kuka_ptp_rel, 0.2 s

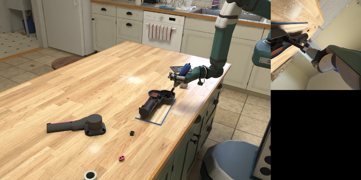R joints -49 62 119 -90 -91, 470 415 173, 98 20 0, -20 98 -2, 0, tips 16 53 119, 23 57 124, 5 51 121. Torso joints 698. Base. Camera 85 1429 653, 44 -76 -47, -85 -52 4

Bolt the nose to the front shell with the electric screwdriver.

; hold
